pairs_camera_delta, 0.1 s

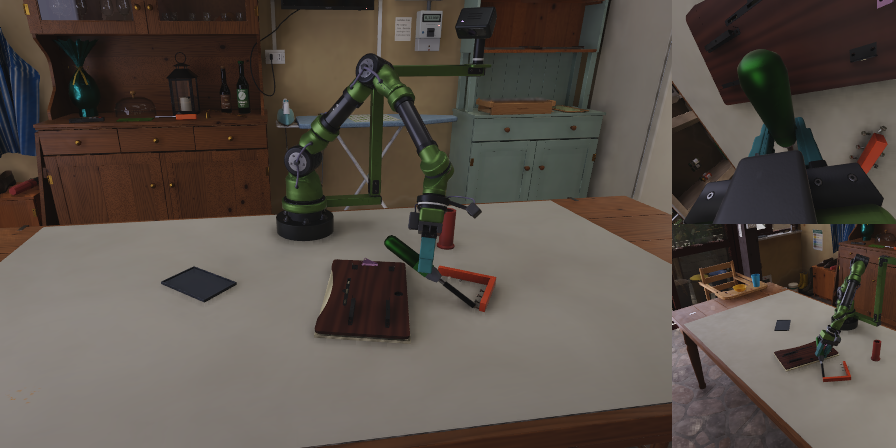R 191 93 970, -13 99 -7, 18 10 98, 32. Camera 507, 0 -93 -36

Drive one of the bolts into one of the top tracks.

position x=+2 y=+0 z=-1 rotation rx=+0.0 ry=-0.1 rz=+0.3 grip=-10
